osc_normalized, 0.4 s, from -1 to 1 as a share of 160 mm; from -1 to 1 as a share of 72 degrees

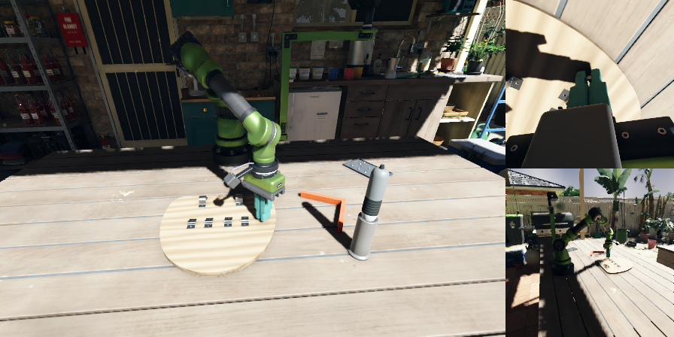R 430 84 36, 0 0 -100, 75 66 0, 6. Camera 906 29 422, -88 5 -47, 7 100 -2

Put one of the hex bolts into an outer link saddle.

[0.003, 0.001, -0.029, 0.000, 0.000, 0.000, 0.93]
